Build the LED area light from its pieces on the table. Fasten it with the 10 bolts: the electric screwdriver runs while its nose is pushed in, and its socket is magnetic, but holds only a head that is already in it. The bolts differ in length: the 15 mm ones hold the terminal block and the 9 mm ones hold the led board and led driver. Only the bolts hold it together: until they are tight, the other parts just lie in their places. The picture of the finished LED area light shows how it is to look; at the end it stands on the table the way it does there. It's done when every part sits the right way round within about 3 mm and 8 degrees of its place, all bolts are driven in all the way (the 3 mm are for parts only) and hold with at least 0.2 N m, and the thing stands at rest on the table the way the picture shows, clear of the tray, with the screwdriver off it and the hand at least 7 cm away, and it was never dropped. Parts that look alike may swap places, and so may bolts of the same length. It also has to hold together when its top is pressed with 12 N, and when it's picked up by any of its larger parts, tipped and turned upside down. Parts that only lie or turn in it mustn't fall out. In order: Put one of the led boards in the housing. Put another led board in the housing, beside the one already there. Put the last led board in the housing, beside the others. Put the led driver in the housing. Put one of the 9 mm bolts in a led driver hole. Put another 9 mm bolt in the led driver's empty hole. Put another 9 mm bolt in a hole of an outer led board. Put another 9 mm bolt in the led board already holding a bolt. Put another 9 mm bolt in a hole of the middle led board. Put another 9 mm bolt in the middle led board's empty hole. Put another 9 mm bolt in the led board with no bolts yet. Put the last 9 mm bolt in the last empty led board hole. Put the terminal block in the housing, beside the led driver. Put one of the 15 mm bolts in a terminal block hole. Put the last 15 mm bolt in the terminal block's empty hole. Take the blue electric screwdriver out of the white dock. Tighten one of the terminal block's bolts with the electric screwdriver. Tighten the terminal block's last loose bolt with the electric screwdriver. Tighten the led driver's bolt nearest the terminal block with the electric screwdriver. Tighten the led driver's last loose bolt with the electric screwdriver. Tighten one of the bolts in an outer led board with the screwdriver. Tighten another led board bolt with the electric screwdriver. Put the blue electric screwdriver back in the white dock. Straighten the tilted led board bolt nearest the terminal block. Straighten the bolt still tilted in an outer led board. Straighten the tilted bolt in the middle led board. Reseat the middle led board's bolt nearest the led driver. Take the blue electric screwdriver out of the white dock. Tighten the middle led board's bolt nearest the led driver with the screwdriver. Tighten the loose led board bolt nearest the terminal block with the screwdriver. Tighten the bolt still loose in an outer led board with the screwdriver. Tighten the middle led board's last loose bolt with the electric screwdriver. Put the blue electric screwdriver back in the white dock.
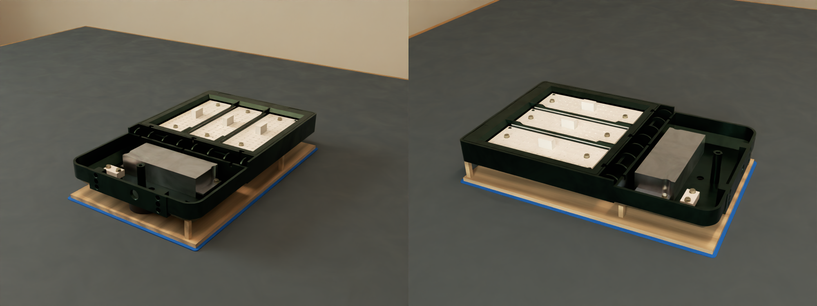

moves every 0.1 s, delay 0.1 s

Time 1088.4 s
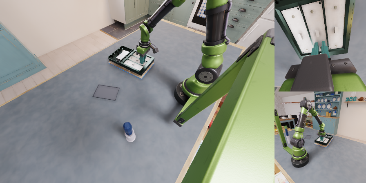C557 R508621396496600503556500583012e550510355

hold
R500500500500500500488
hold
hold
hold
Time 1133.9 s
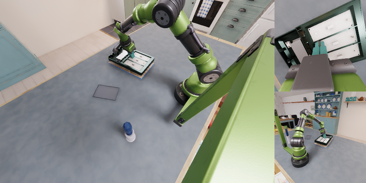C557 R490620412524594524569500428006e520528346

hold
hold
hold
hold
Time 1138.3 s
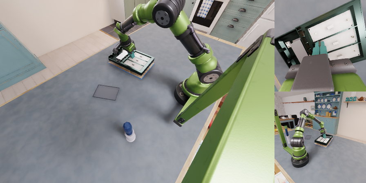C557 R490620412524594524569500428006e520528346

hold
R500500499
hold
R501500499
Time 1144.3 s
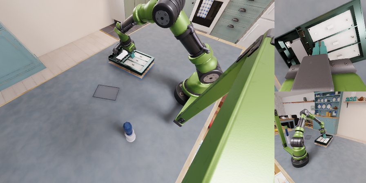C557 R490620412524594524569500428006e520528346

hold
hold
hold
hold
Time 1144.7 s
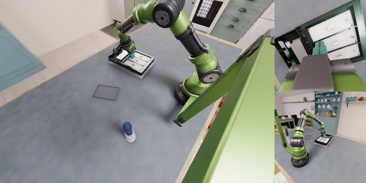C557 R490620412524594524569500428006e520528346

hold
hold
R501500500500500500514
R501500500500500500504
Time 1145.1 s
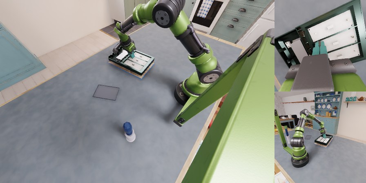C557 R490620412524594524570500428006e520528346

hold
hold
hold
hold
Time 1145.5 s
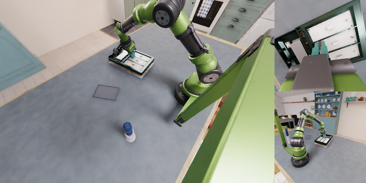C557 R490620412524594524569500428010e521528346

hold
hold
hold
hold
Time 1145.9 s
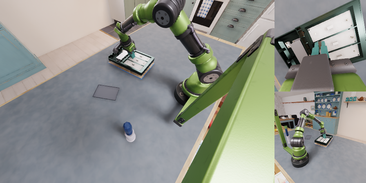C557 R490620412524594524569500428010e521528346

hold
hold
hold
hold
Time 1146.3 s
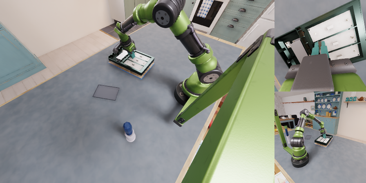C557 R490620412524594524569500428010e521528346

hold
hold
hold
hold
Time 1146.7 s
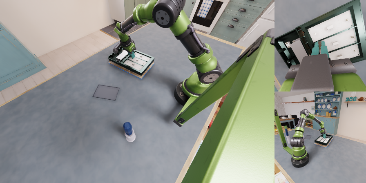C557 R490620412524594524569500428010e521528346

hold
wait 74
R500496500
R499491500500500500506
R499486497499497499500
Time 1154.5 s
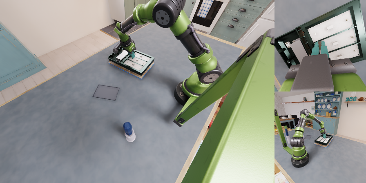C557 R490619412525594524569500428010e521528346

R499482492497493498510
R499481484493486497500
R499483476490478495507
R500485470488473494500
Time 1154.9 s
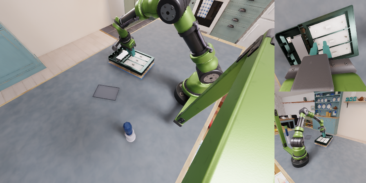C557 R490611407524595521580493440026e526523345

R500485468487472495507
R499485469487472496500
R499485470487471496507
R499485470488471496500
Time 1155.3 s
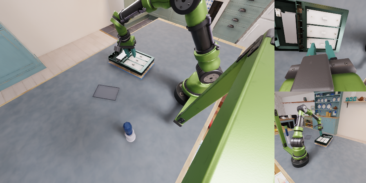C557 R489606395523596514595481475034e531518343

R500485470488471497505
R500486469487471498500
R499486470487471499505
R499486469487470500500
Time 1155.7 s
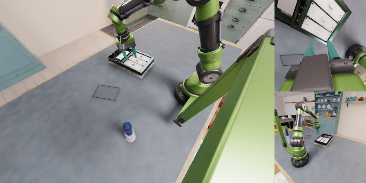C557 R489599380522597505594477527051e539513342

R498486468488470500500
R499486468488471500500
R499486468488471500504
R499486469488471501500
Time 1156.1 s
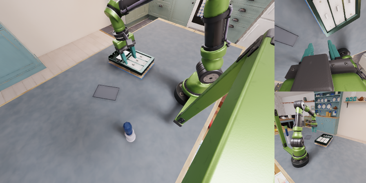C557 R488593368521598498576485563051e543511341

R499487470488471502500
R499487470487471502500
R499487469487470503500
R499486469488470504500
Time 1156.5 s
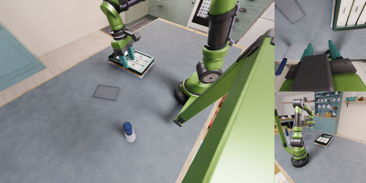C557 R487587355521597490542500591055e547509340

R499487468489471505500
R499488468489471506500
R499487468488471506500
R499487469488471507500
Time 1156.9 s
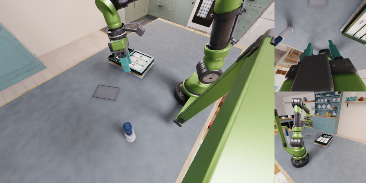C557 R487582341520597483498518598055e550508339

R499487469488472507500
R498488469489472508500
R498489469489471509500
R498490469489471509500
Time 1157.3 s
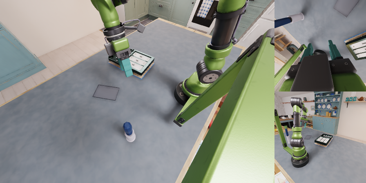C557 R486576328518595474455531584055e552507338

R498491469489472509500
R499490468489472509500
R500489468489472510500
R500489469489473511500
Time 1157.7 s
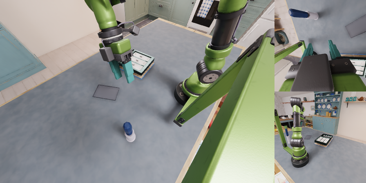C557 R485572314518593467421533552055e552507337

R500489469489473512500
R500490469489473513500
R500491469489473513500
R501496468489474513500
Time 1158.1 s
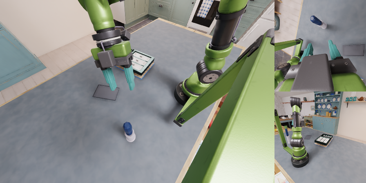C557 R485567301517590460403522510055e552507336

R501504467490475513500
R502515470493482511500
R503525476496490507500e497501493
R503525484498496503500
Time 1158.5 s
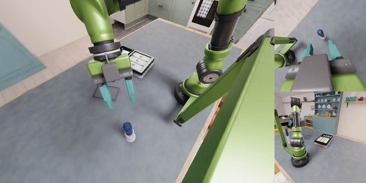C557 R486570286515587453404502472055e550507334

R502519490
R500510496
R500504499
R500500500
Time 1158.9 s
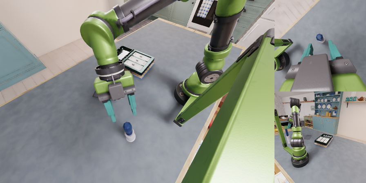C557 R486577282515587452405500470055e549508333

hold
hold
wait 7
R501503499
R502509495
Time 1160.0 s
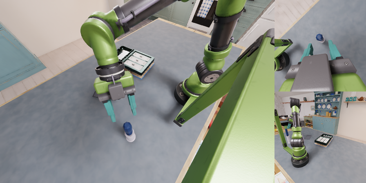C557 R486578282515587452404500471055e549508333

R503514491
R503518488
R503520488
R504520488
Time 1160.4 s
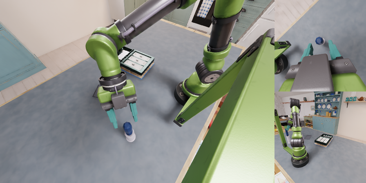C557 R487584278515587452404500471055e547508333

R504519489
R504518489
R504516489
R503513491
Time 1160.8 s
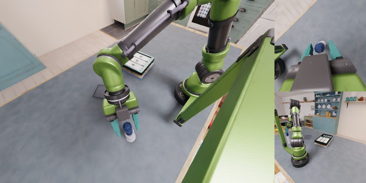C557 R489592273515587452404500470055e544510331

R502509494
R500504497
R500501499
hold
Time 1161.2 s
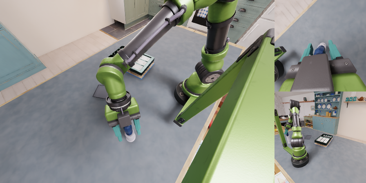C557 R489595271515587452404500471055e543511331

R500500500500500500460
R500500500500500500460
R500500500500500500460
hold
R500499500500500500460
hold
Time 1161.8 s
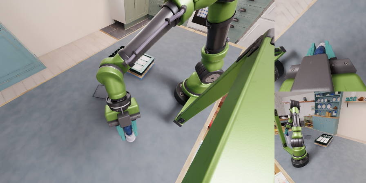C557 R489595271515587452404500471033e543511330

hold
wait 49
R499492501
R499483502
R499476501
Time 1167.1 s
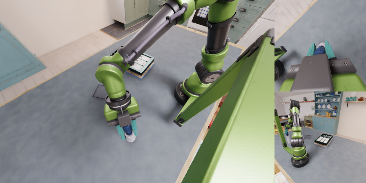C557 R489593271515587452404500471033e543510331

R500472500
R500465500
R501459501
R501453501
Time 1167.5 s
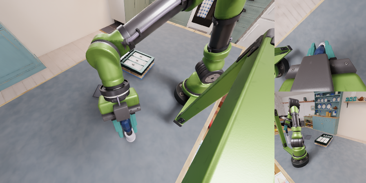C557 R489577272515587453404500471033e549508331

R501452503
R500464517500503500500
R498481534501507500500
R498493546502510500500
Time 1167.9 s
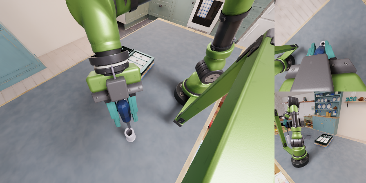C557 R489563277513587452403500474033e553506332

R499499551502510500500
R499501551502510500500
R498502550501511499500
R496502551501511500500
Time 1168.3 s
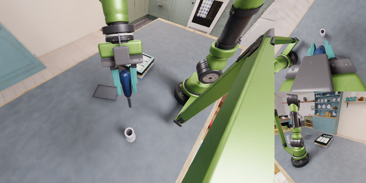C557 R489562298506588453401501489033e562504334

R495503552501510500500
R495504551502510500500
R495505549502511500500
R496504550501511500500
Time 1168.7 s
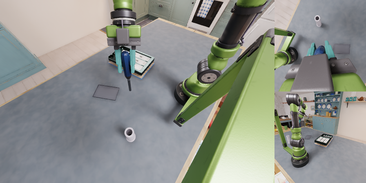C557 R488564320498589454400501505033e565504336

R498504551500510500500
R499504552500510500500
R498505552501511500500
R497506551501511500500
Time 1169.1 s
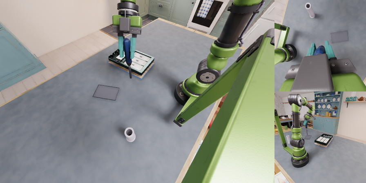C557 R487566345490589455403501523033e563504340

R497507550500511501500
R498507552499511501500
R499509553499510500500
R499510553500510500500
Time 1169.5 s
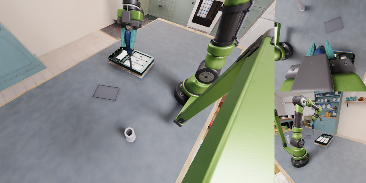C557 R486570367483588456407500538033e558506347

R499511553500511501500
R498510554499511501500e483511521
R497509554499510501500
R497508551499510501500
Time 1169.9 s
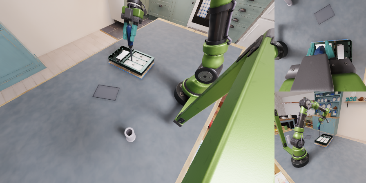C557 R486574387476588458414500550033e554509354

R499508547499510501500
R499508535499507500500
R498508523500504500500
R498505511500502500500
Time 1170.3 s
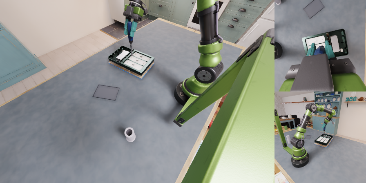C557 R486577405471587460420501560033e548515365

hold
hold
hold
hold
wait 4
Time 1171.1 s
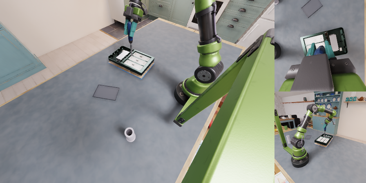C557 R485578407470587460421501561033e547517367

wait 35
R501501500
R501504500
R501505500501500501500
R500505500
R500504500
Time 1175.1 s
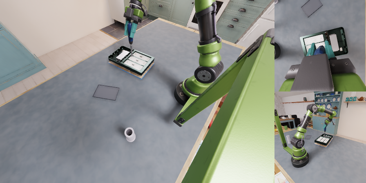C557 R485580407470587461421500561033e547517367

R500503499
R500501500
R500501500
hold
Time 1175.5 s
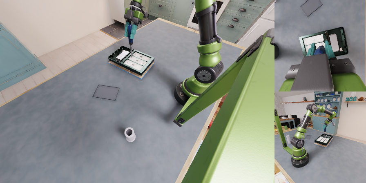C557 R485581406469587461421499561033e547516367

R500500500
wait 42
R500500501
hold
R500501500
